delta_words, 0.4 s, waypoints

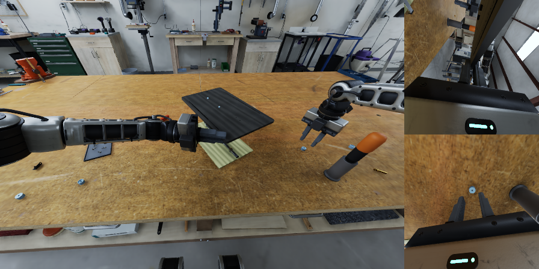R 431 383 389, 0 100 0, 54 0 -84, 32. L 56 267 283, 98 0 -18, 0 -100 0, 8. Base. Head -2 42. Camera 438, 0 67 74, 100 0 0

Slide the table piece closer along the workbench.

R right 0 L right 3 near 79 cw 1 close 8 E500500
